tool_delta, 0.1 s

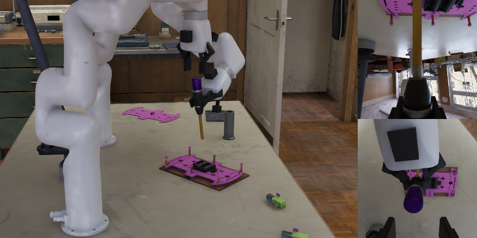R 51 360 1707, 0 100 0, 75 0 -66, 56. L 66 485 1730, -53 36 -77, 81 -5 -58, 31. Camera 709, 0 30 95, 100 0 0

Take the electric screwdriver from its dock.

R500500501500500500500 L498501519485491491488
